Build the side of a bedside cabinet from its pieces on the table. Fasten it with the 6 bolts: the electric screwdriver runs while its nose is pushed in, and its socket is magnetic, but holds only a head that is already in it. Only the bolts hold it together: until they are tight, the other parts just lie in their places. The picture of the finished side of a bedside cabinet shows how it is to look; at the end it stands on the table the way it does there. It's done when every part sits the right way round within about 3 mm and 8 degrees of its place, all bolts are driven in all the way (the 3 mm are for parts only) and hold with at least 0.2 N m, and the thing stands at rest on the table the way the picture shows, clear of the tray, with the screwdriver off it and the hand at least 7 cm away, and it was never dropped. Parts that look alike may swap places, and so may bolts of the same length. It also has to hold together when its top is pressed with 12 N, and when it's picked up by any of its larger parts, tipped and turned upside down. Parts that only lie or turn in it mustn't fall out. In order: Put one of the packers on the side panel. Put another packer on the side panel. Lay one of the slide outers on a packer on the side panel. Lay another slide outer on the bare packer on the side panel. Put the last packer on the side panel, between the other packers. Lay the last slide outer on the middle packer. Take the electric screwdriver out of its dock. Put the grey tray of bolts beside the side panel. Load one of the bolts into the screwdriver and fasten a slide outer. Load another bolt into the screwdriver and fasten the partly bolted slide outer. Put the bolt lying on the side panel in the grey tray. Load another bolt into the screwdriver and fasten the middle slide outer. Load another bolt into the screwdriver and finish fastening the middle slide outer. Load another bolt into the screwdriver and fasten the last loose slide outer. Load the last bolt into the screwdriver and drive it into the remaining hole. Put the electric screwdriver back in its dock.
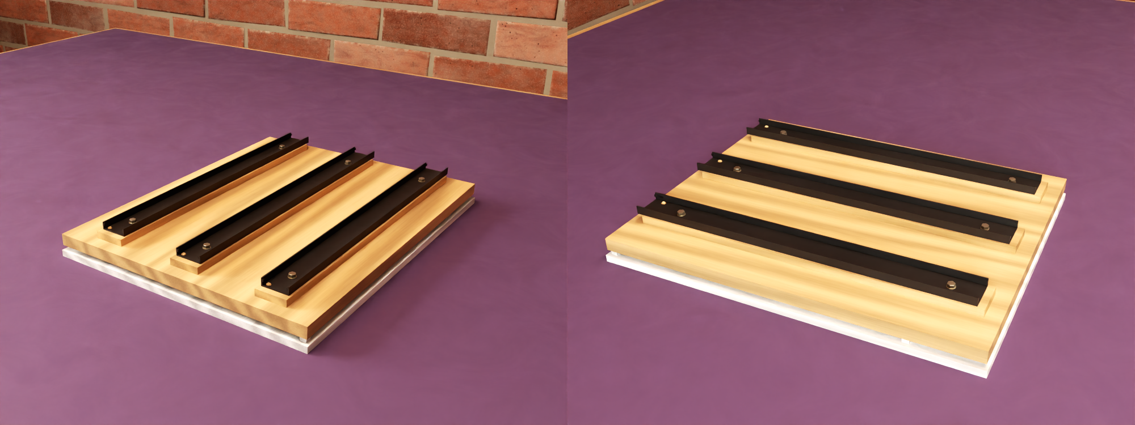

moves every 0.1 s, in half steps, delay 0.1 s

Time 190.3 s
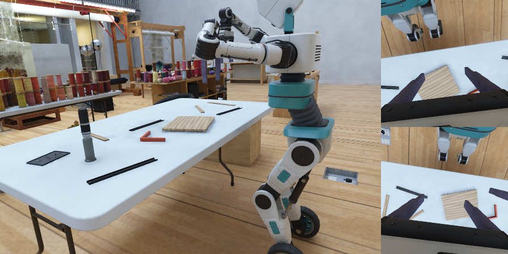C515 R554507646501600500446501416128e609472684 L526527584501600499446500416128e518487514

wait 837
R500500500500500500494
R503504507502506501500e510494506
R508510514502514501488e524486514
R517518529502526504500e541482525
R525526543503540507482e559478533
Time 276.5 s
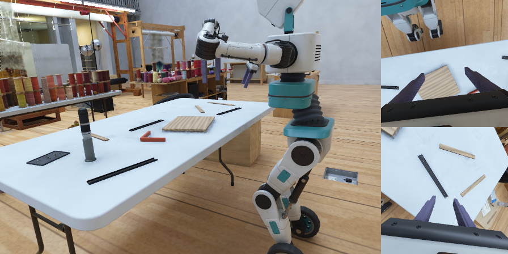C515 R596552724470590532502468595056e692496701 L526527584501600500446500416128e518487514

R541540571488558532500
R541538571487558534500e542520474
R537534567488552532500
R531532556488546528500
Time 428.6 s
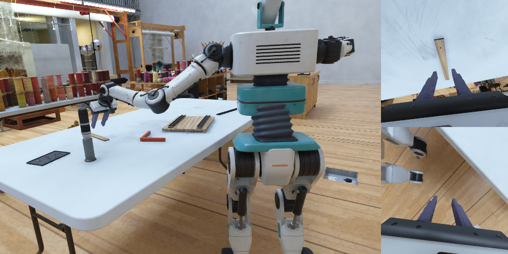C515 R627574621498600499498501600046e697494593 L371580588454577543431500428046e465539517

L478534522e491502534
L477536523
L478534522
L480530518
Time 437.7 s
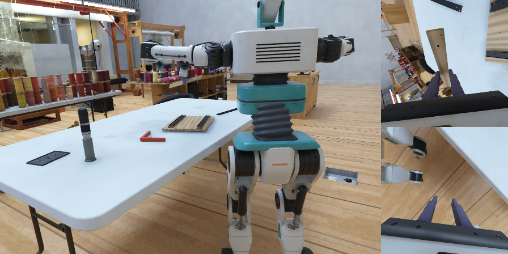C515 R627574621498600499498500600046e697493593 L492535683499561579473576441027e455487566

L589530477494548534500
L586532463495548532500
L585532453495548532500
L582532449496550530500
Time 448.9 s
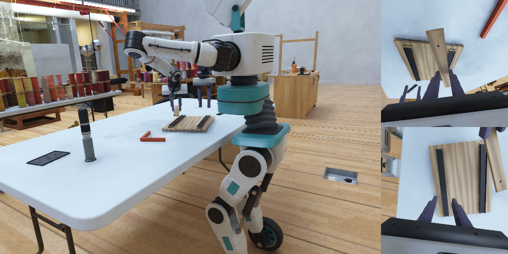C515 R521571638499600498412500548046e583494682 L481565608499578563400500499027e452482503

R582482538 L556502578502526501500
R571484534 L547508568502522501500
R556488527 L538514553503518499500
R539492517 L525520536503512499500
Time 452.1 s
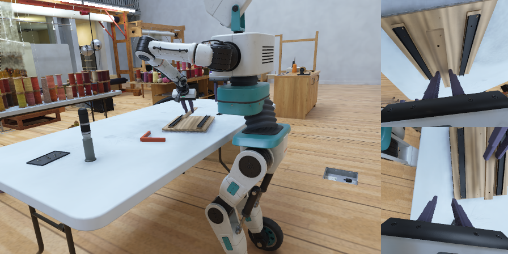C515 R545566649500600498412501548046e614495680 L497576631515578561403500524027e457486531

L500538500
L500536500
L502530501
L500522500
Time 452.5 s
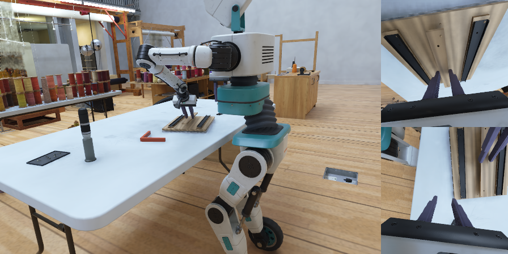C515 R545566649500600498412501548046e614495680 L497584631515578561403500524027e456494531

L500516500
L500510500
L500506500
L498504499
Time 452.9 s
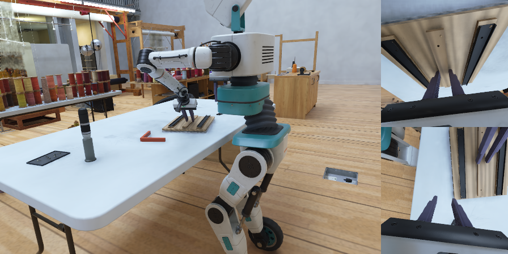C515 R545566649500600498412501548046e614495680 L497588631515578561403500524027e456498532

hold
hold
L500500500
L503502499
L502502501
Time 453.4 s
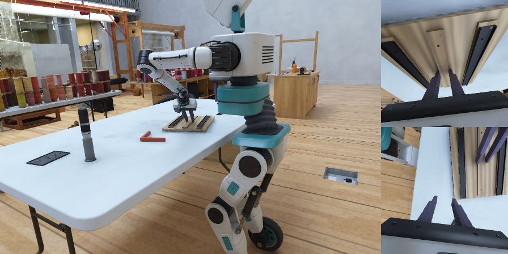C515 R545566649500600498412501548046e614495680 L497589631515578561403500524027e456499531

hold
hold
L499502502
hold
L500502500
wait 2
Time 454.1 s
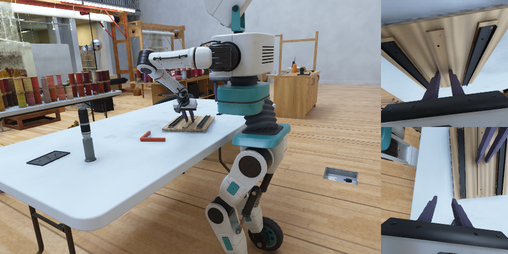C515 R545566649500600498412501548046e614495680 L497589631515578561403500524027e456498532

L500504500
hold
L500506500
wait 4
L500506500500500500519
hold
hold
hold
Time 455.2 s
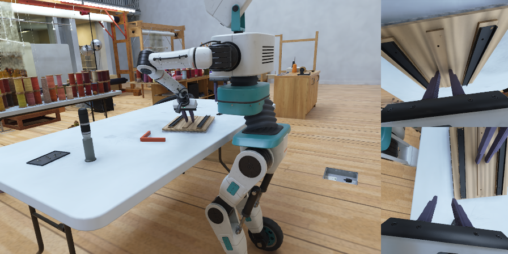C515 R545566649500600498412500548046e614495680 L497589631515577562403499524036e456499531

hold
L503500495
L501494491
L497482486
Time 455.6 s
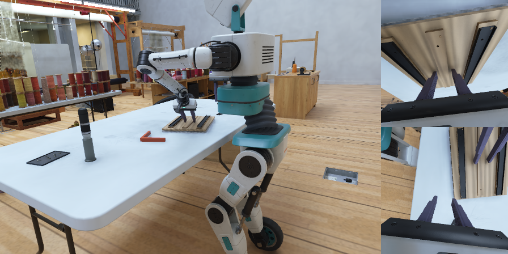C515 R545566649500600498412501548046e614495680 L497589630515577562403500524046e456499531

L495472481
L492466474
L493464470
L492466472
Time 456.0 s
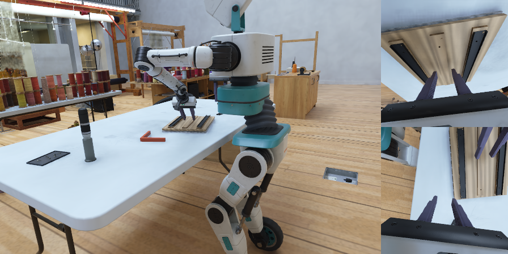C515 R545566649500600498412501548046e614495680 L496584626515577562403499524046e454494526

L494470475
L496480484e499472486
L497488489
L500494496
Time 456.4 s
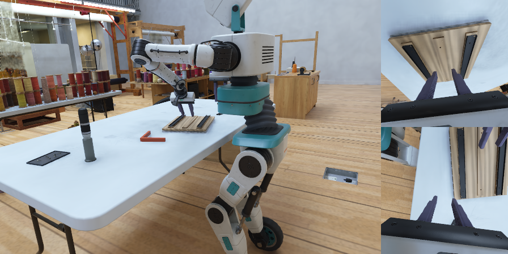C515 R545566649500600498412501548046e614496680 L494577621515577562403499524046e453488521

hold
hold
hold
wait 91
R501500505
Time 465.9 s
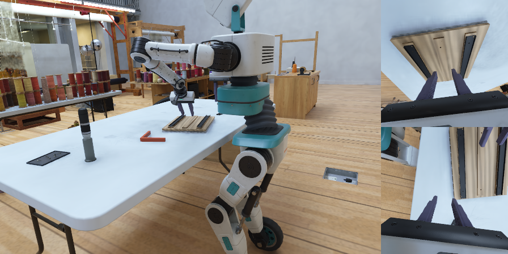C515 R545566649500600498412501548046e614496680 L494576620515577561403500524046e454487520

R505500515500502500500
R509500531500504500500
R513502548500506500500
R518502562500508500504
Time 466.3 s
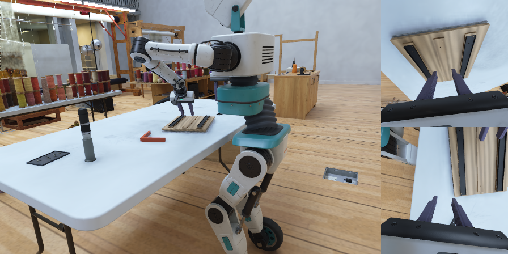C515 R547566655499600498414501550046e619496678 L494576620515577561403500524046e454487520

R523502575501510498500
R526502581501512498500
R526502581501510498500
R523500582503510499500
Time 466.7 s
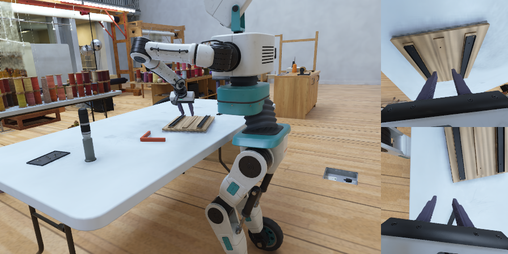C515 R552567670500600498417501556050e626497675 L494576620515577561403500524046e454487520

R522500583503512499500
R525500583503512499500
R525502583502510501500
R523502582502510501500
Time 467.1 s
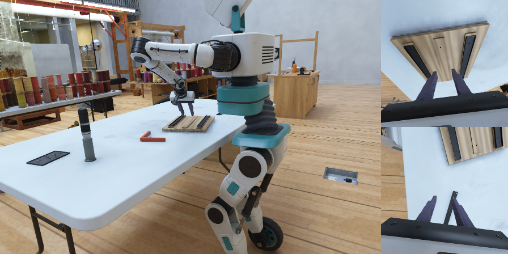C515 R557567689500600498422501563050e630497673 L494576620515577561403500524046e454487520

R523502582501510498500
R522506576501510498500
R519516565503508499500
R512522549503506499500
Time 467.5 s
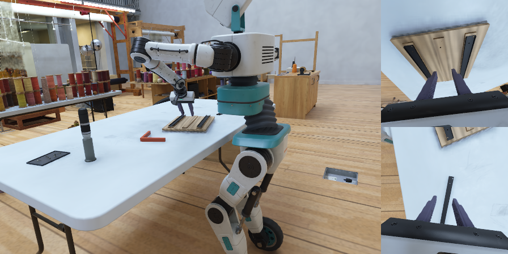C515 R562568706500600498427502569050e629497674 L494576620515577561403500524046e454487520

R509528531503504499500
R504526516
R503522507
R500514500
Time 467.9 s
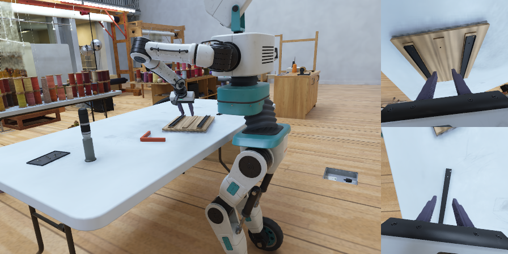C515 R564573712500600499429501570050e628498674 L494576620515577561403500524046e454487520

hold
R500500500
hold
hold
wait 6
